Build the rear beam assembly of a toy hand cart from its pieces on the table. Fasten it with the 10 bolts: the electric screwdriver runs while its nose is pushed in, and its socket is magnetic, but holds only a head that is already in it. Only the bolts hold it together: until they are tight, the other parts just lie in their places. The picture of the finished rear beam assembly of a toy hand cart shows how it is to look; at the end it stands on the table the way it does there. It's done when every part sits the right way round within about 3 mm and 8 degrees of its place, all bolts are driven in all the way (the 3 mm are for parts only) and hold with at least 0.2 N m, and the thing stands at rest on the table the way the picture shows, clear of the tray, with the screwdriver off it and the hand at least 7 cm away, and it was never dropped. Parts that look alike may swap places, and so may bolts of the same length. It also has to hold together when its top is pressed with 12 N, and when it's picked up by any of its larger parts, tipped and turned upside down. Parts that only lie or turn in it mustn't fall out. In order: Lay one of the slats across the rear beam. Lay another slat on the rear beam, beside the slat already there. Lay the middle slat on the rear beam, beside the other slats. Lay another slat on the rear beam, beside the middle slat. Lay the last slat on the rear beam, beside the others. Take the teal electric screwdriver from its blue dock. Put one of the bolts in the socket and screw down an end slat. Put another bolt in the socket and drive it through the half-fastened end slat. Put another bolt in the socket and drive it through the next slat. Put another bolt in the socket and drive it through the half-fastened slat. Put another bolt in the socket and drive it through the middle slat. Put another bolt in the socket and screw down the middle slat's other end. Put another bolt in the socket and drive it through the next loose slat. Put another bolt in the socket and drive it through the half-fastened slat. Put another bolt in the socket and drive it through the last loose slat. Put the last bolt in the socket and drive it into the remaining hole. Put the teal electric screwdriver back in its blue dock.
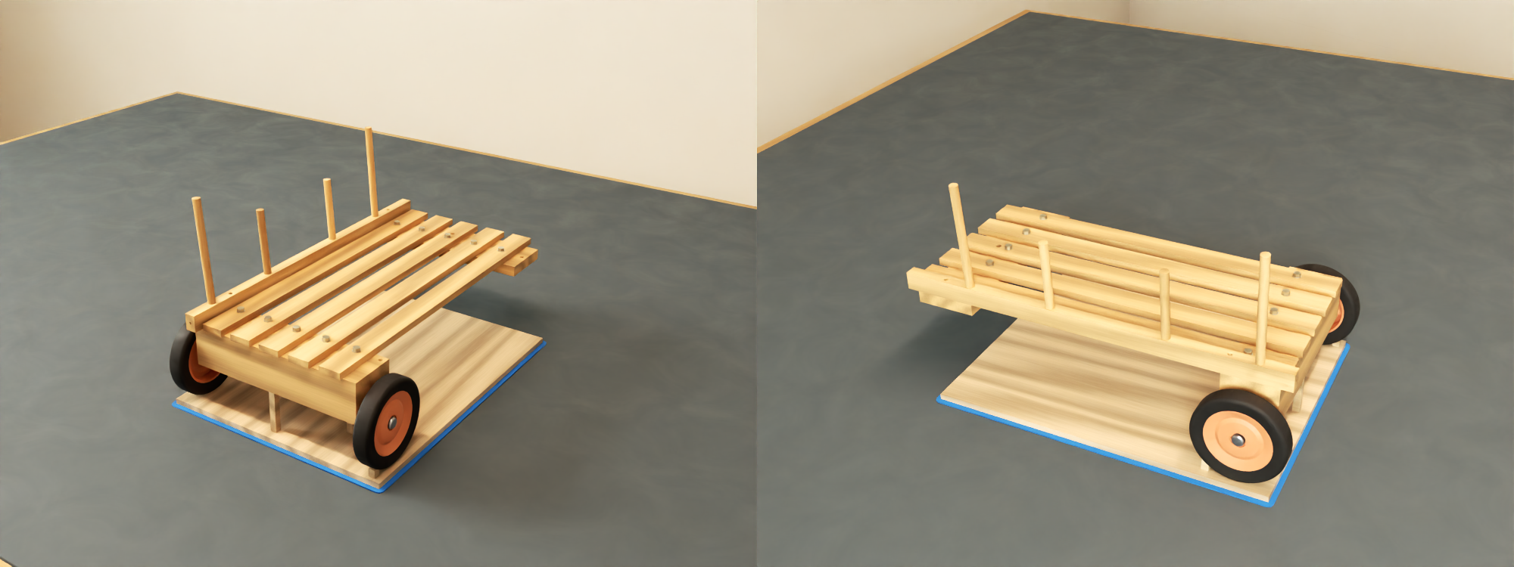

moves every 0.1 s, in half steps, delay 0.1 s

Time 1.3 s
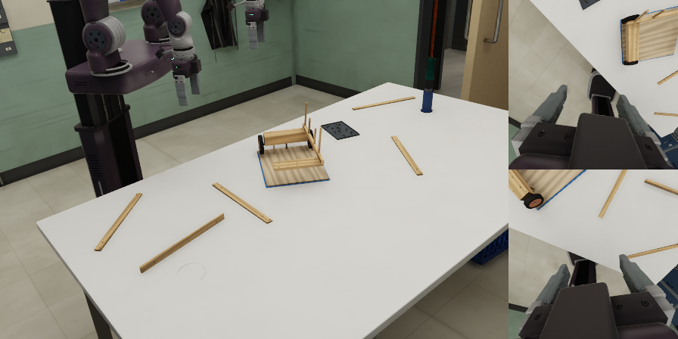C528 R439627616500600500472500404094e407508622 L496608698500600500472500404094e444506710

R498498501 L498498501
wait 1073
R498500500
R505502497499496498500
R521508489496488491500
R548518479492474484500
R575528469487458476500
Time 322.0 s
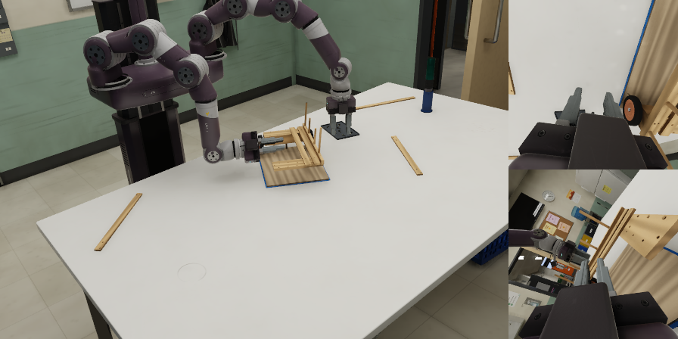C528 R511669612599501510506574433016e443602609 L564680645500600500400500497042e521569660

R473470494424498492500 L500500500
R471470493422500492500
R469468493420500491500
R470470495420500491500
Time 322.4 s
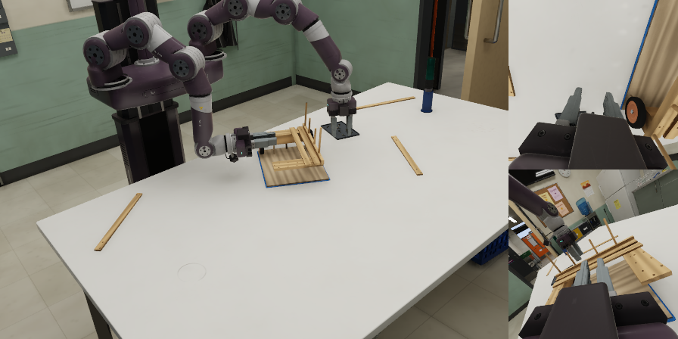C528 R505663611599501510510526404016e442595606 L565681645500600500400500497042e521571660

R472470497422500492500
R472472497422498492500
R472470495420498491500
R470472495422500492500
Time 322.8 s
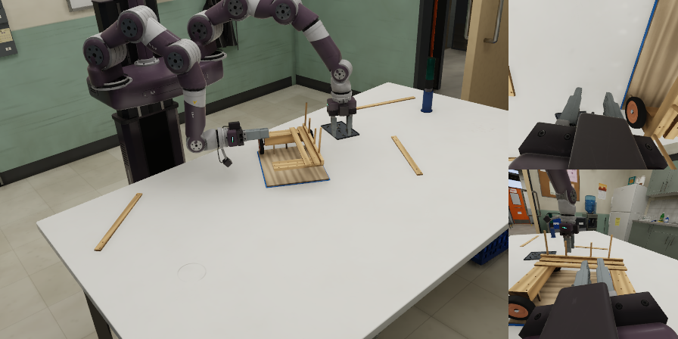C528 R500658610599501510510476404016e439589604 L565681645500600500400500497042e521571660

R472472497426500491512
R474472498426500491500
R474470496426500493500
R472470495424500492500
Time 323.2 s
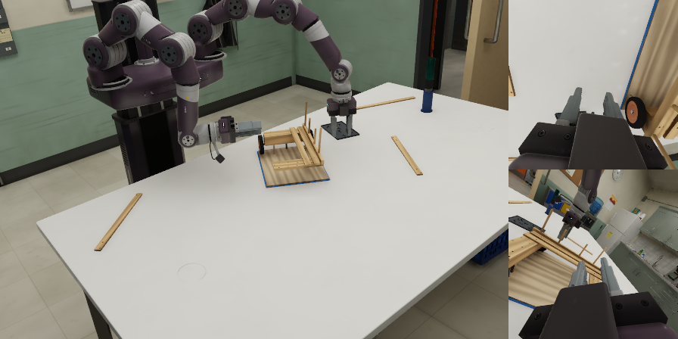C528 R493652609599501510507423437028e436584603 L565681645500600500400500497042e521571660

R470470497422498492500
R472474495430498492500
R479478495444500493500
R484484496460500495500
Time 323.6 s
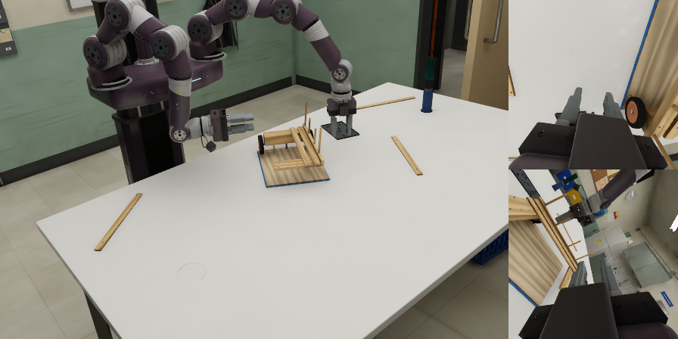C528 R488646608599501510502401484028e432578601 L565681645500600500400500497042e521571660

R490488500476500496500 L498498501
R494494501490500498500
hold
R498498500
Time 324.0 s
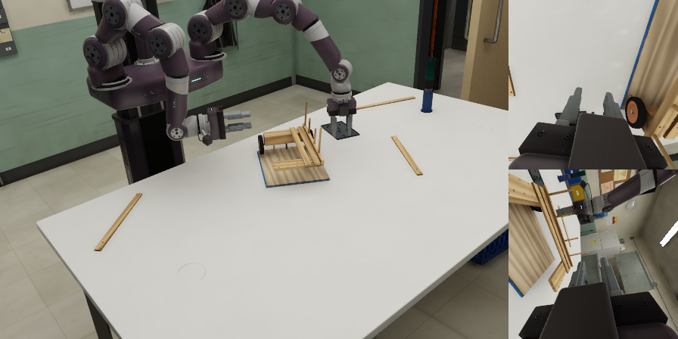C528 R486645608599500510500400499028e430576600 L565681645500600500400500497042e521571660

hold
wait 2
B501502500
B506509500
B513520500
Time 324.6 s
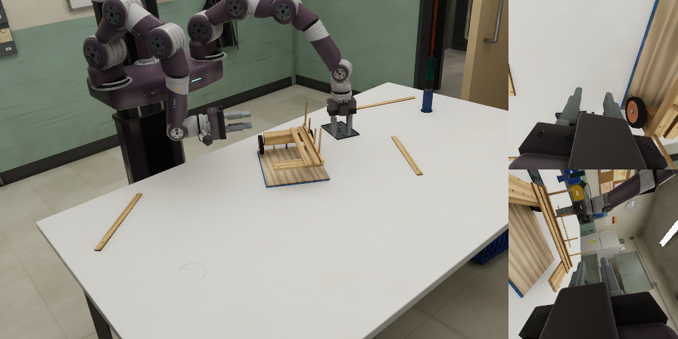C528 R487644608599500510500400499028e431576600 L565681645500600500400500497042e522571661

B520532499
B526542499
B531548499
B534552499
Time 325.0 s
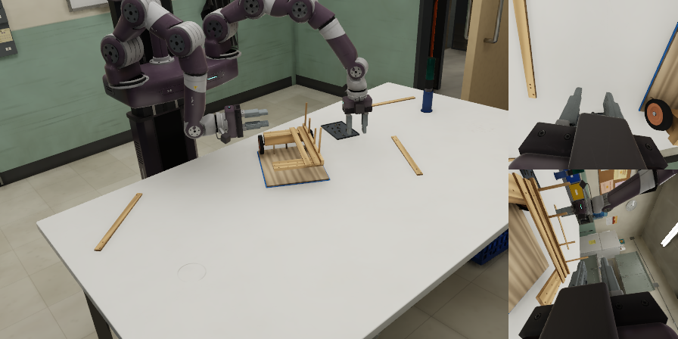C528 R503645609599500510500400499028e445576601 L582681647500600500400500497042e536571662

B534553499
B532551499
B529545500
B523536500
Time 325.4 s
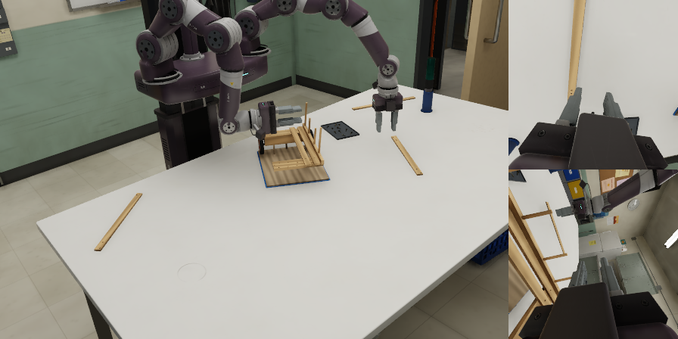C528 R530645612600500510500400499028e470576604 L608681649500600500400500498042e562571664

B516525500
B509514499
hold
hold
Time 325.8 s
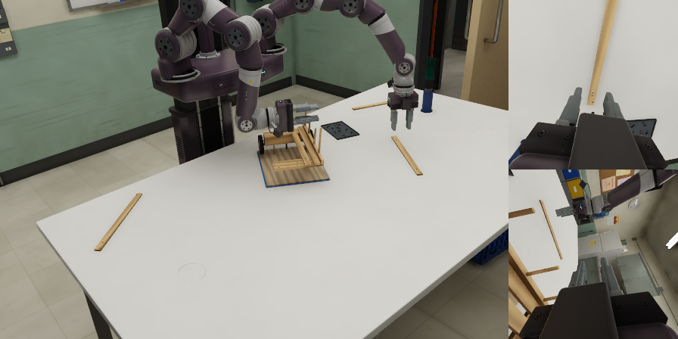C528 R540645613600500510500400499028e484576605 L619681649500600500400500498042e575570665

hold
hold
hold
hold
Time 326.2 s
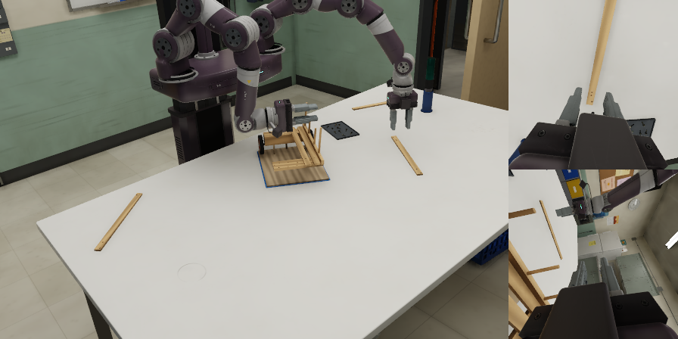C528 R540645612600500510500400499028e484576605 L618681649500600500400500498042e575571665

hold
hold
hold
hold
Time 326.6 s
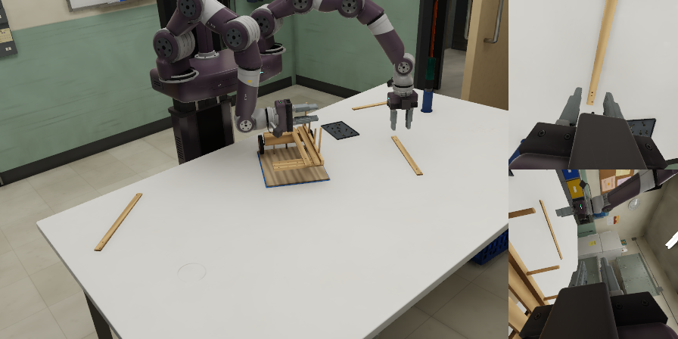C528 R540645612600500510500400499028e484576605 L618681649500600500400500498042e575571665

hold
hold
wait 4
L498504501
L498510501
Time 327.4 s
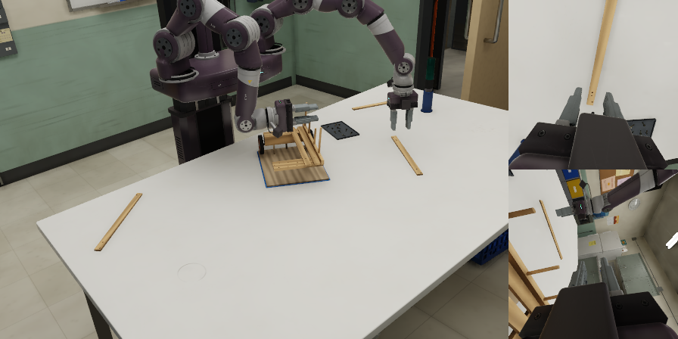C528 R540645612600500510500400499028e484576605 L618681649500600500400500498042e575571665

L498518501
L498524500
L498530500
L496530501
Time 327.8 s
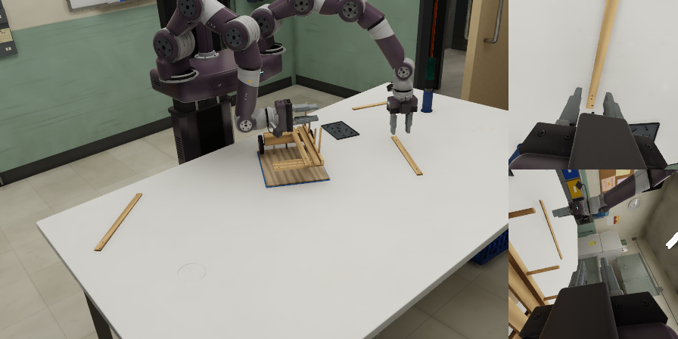C528 R540645612600500510500400499028e484576605 L618686650500600500400500498042e576575665

L496524501
L498516500
L498510501
L498506501
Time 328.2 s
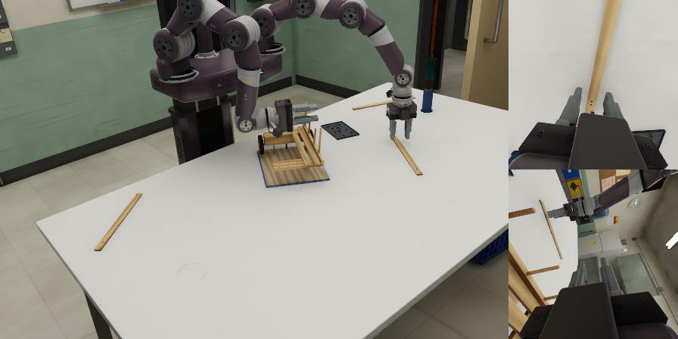C528 R540645612600500510500400499028e484576605 L618691650500600500400500498042e576580664

hold
hold
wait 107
L498498500
L498502501
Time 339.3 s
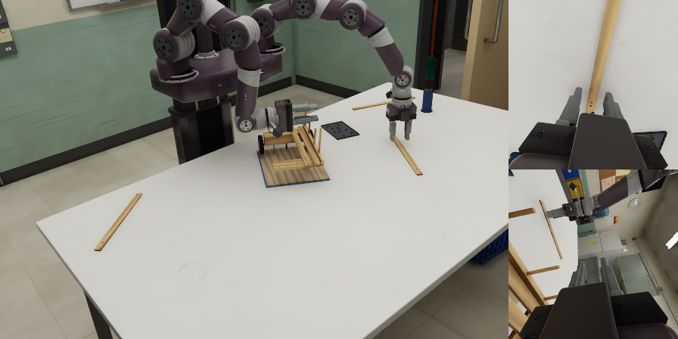C528 R540645612600500510500400499028e484576605 L618692650500600500400500498042e577580665

L498508501
L498510501
L498508500
L498506500
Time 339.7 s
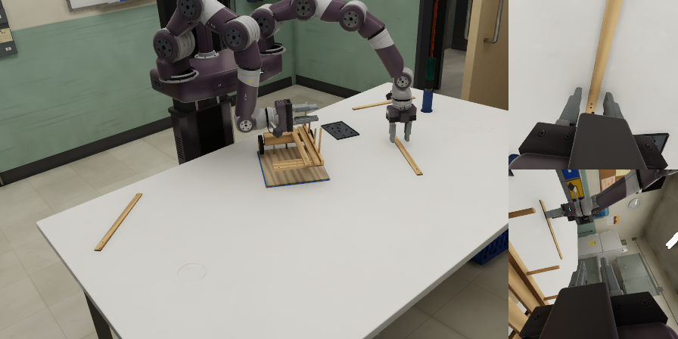C528 R540645612600500510500400499028e484576605 L618694650500600500400500498042e577582665

L498506500
L498508500
L498506501
L498504501
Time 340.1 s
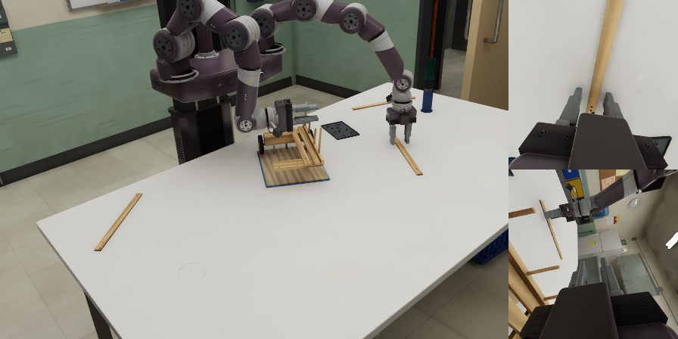C528 R540645612600500510500400499028e484576605 L618696650500600500400500498042e577584664

L498502501
L498502500
L498502500
L498502500
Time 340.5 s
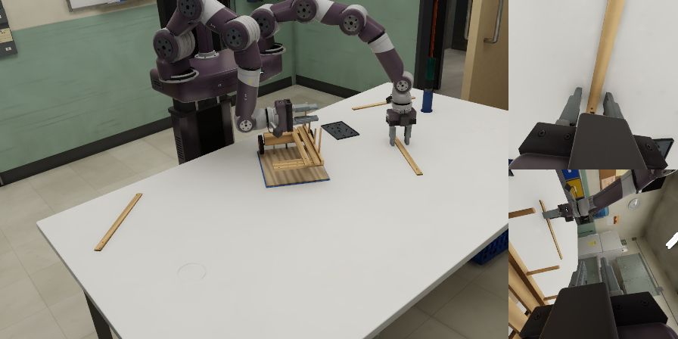C528 R540645612600500510500400499028e484576605 L618697650500600500400500498042e577585665

L498504500
L498498500
hold
hold
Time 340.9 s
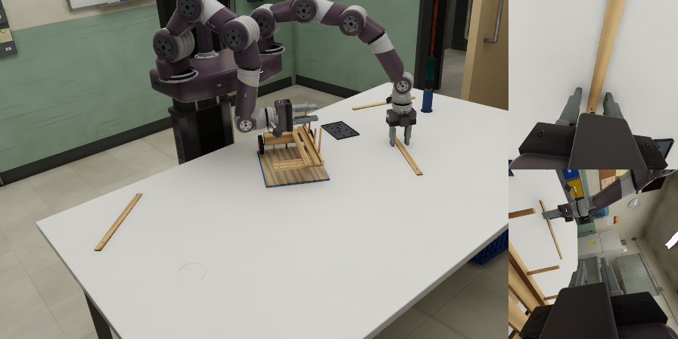C528 R540645613600500510500400499028e484576605 L618697650500600500400500498042e577586664

hold
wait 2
L498498500498500500496
hold
L498496500500500498496
